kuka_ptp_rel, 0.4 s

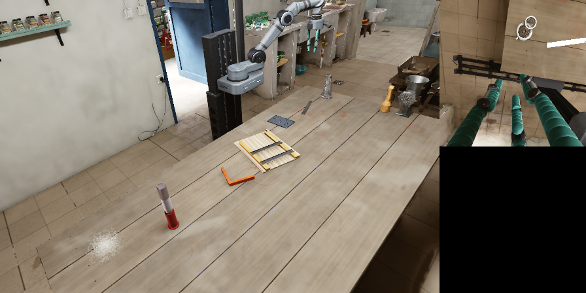R joints -75 14 35 47 -41 120 148, 305 521 1068, 0 0 -100, 79 -61 0, 44. Torso joints 710. Base. Camera 1295 -1214 1657, -64 51 -58, 67 73 -10

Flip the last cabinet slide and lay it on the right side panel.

PTP_REL {A1 -10.35, A2 15.57, A3 -12.92, A4 33.11, A5 13.02, A6 -27.90, A7 -17.09}
